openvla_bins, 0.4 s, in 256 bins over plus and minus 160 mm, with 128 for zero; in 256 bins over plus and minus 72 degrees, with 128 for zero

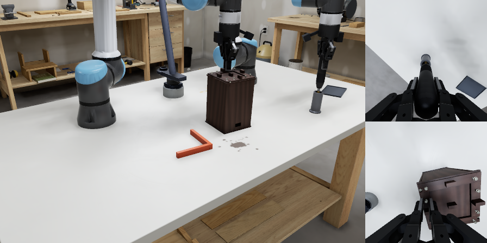R 169 -220 1234, 0 91 42, 30 40 -87, 11. L 563 -237 1308, 1 91 41, 4 -41 91, 33. Camera 544, 0 -91 -42

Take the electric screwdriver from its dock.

128 127 128 128 128 128 34 124 91 107 128 127 127 69
